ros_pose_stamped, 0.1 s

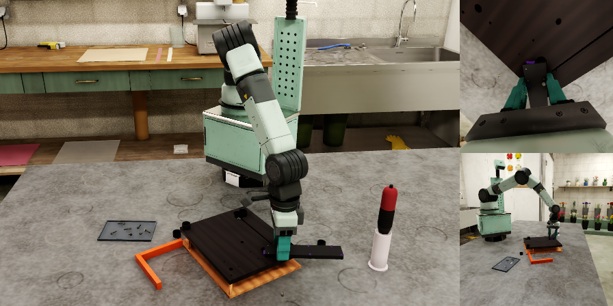R 369 374 63, -1 -2 -100, -74 -67 2, 41. Camera 1141 840 712, -71 -58 -40, -63 78 0
pose: {position: {x: 0.3691, y: 0.3742, z: 0.0629}, orientation: {x: 0.914, y: -0.405, z: -0.002, w: 0.010}}
gripper: {position: 0.0407}

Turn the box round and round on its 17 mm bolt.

pose: {position: {x: 0.3701, y: 0.3740, z: 0.0623}, orientation: {x: 0.916, y: -0.401, z: -0.001, w: 0.004}}
gripper: {position: 0.0547}
